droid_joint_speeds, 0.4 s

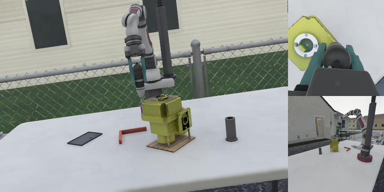R joints 8 24 79 -15 69 -31, 502 -57 1047, 31 1 -95, 4 -100 0, 35. Camera 1689 -28 1258, -97 -2 -23, 2 99 -14

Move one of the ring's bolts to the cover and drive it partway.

[0.00, 0.00, -0.01, -0.01, 0.02, -0.01, 0.68]
